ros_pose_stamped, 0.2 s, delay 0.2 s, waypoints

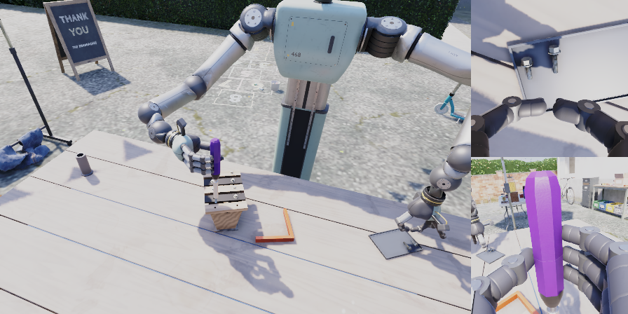R 641 -185 311, 33 94 1, 94 -33 1, 21, tips 0 -21 145, 23 18 146, 0 18 146, -23 18 146. L 454 453 47, 6 -5 -100, 33 -94 7, 5, tips 0 12 129, 23 -102 129, 0 -10 130, -23 -99 133. Base. Camera 1213 66 807, -75 -24 -61, -33 94 3
right_pose: {position: {x: 0.6415, y: -0.1845, z: 0.3110}, orientation: {x: -0.571, y: -0.409, z: -0.583, w: 0.407}}
right_gripper: {position: 0.0214}
right_thumb: {thumb_x: 0.0000, thumb_y: -0.0214, thumb_z: 0.1446}
right_index: {index_x: 0.0230, index_y: 0.0179, index_z: 0.1459}
right_middle: {middle_x: 0.0000, middle_y: 0.0177, middle_z: 0.1463}
right_ring: {ring_x: -0.0230, ring_y: 0.0175, ring_z: 0.1462}
left_pose: {position: {x: 0.4538, y: 0.4531, z: 0.0469}, orientation: {x: 0.985, y: 0.167, z: 0.028, w: 0.029}}
left_gripper: {position: 0.0048}
left_thumb: {thumb_x: 0.0000, thumb_y: 0.0122, thumb_z: 0.1288}
left_index: {index_x: 0.0230, index_y: -0.1024, index_z: 0.1294}
left_middle: {middle_x: 0.0000, middle_y: -0.0103, middle_z: 0.1305}
left_ring: {ring_x: -0.0230, ring_y: -0.0986, ring_z: 0.1327}
base: {forward: 0.0000, left: 0.0000, turn_left: 0.000}

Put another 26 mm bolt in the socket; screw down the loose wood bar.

right_pose: {position: {x: 0.6436, y: -0.1884, z: 0.3040}, orientation: {x: -0.574, y: -0.406, z: -0.585, w: 0.405}}
right_gripper: {position: 0.0059}
right_thumb: {thumb_x: 0.0000, thumb_y: 0.0095, thumb_z: 0.1287}
right_index: {index_x: 0.0230, index_y: 0.0003, index_z: 0.1389}
right_middle: {middle_x: 0.0000, middle_y: -0.0008, middle_z: 0.1392}
right_ring: {ring_x: -0.0230, ring_y: -0.0007, ring_z: 0.1388}
left_pose: {position: {x: 0.4500, y: 0.4734, z: 0.0309}, orientation: {x: 0.995, y: 0.097, z: 0.003, w: -0.031}}
left_thumb: {thumb_x: 0.0000, thumb_y: 0.0118, thumb_z: 0.1286}
left_index: {index_x: 0.0230, index_y: -0.1029, index_z: 0.1295}
left_middle: {middle_x: 0.0000, middle_y: -0.0109, middle_z: 0.1305}
left_ring: {ring_x: -0.0230, ring_y: -0.1036, ring_z: 0.1279}
base: {forward: -0.0002, left: 0.0000, turn_left: 0.000}
